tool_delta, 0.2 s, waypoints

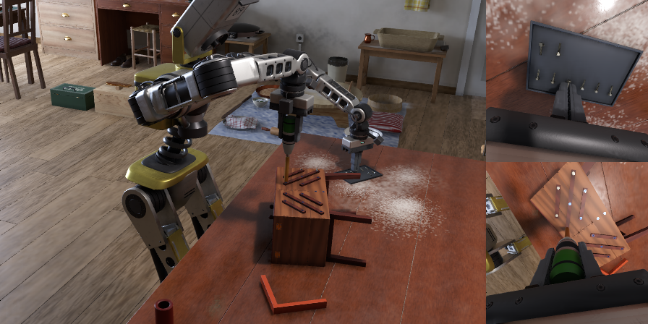R 142 584 1471, 0 100 0, 86 1 -50, 37. L 430 869 1887, 0 100 0, -86 0 -51, 2. Base. Camera 885, 1 41 91, 100 -2 0

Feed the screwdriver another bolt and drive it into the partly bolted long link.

R500500503500500500463 L500500500500500500499
